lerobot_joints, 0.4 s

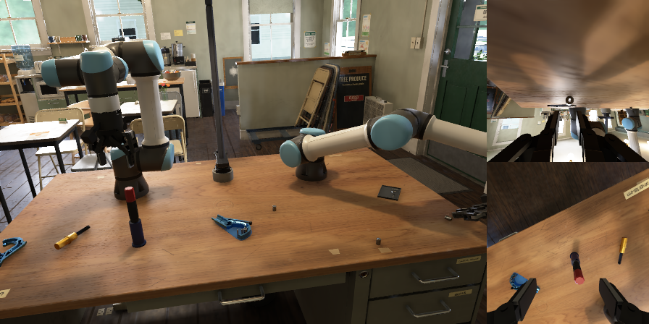R joints -5 -1 94 93 90 20, 553 -330 331, 1 0 -100, -42 -91 -1, 85. L joints -41 68 32 41 103 -7, 585 778 44, -77 -39 -51, 45 -89 0, 25. Camera 1472 -83 659, -92 12 -37, 14 99 -4
{"right_j1.pos": -5.1, "right_j2.pos": -1.2, "right_j3.pos": 93.7, "right_j4.pos": 92.5, "right_j5.pos": 89.8, "right_j6.pos": 19.8, "right_grip.pos": 100, "left_j1.pos": -41.3, "left_j2.pos": 68.2, "left_j3.pos": 31.9, "left_j4.pos": 40.7, "left_j5.pos": 102.7, "left_j6.pos": -7.4, "left_grip.pos": 29}

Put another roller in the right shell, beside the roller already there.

{"right_j1.pos": -5.1, "right_j2.pos": -1.2, "right_j3.pos": 93.6, "right_j4.pos": 92.5, "right_j5.pos": 89.8, "right_j6.pos": 19.8, "right_grip.pos": 100, "left_j1.pos": -41.2, "left_j2.pos": 67.9, "left_j3.pos": 33.4, "left_j4.pos": 41.5, "left_j5.pos": 103.1, "left_j6.pos": -7.4, "left_grip.pos": 29}
